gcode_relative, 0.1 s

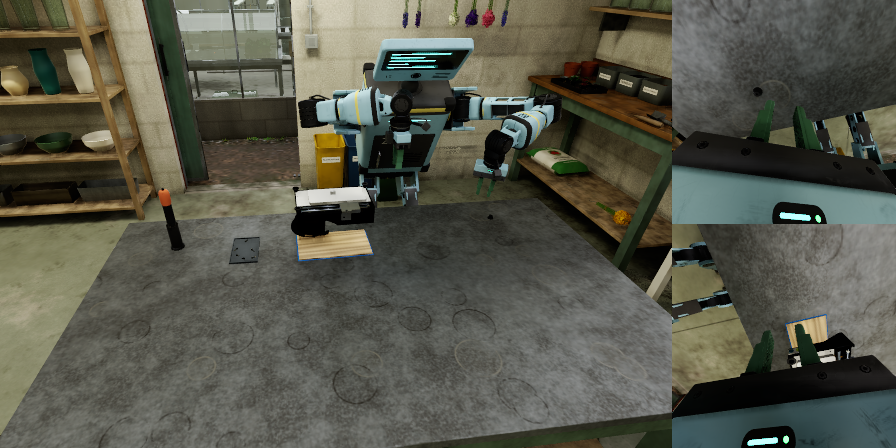R 475 -112 1039, 1 1 -100, 100 4 1, 31. L 439 240 893, -12 -1 -99, -44 -90 6, 28. Base. Camera 1706 -428 1593, -84 7 -54, 8 100 0

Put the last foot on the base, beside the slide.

T2 G91 G1 X-4.2 Y11.6 Z-16.3 A-0.1 B-1.3 C-3.4 S37.8
